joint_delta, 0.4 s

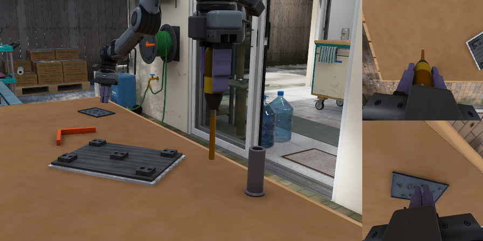R joints 10 -5 84 74 -13 -81 56, 221 -527 50, 19 22 -96, -81 59 -3, 6. L joints -3 -3 58 117 3 -113 -62, 216 546 293, 0 0 -100, -1 -100 0, 36. Torso joints 648. Base. Camera 517 1144 400, -36 -90 -26, -93 37 1

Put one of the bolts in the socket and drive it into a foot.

R508512506462539522534502 L500501500501500499500490 B500500500
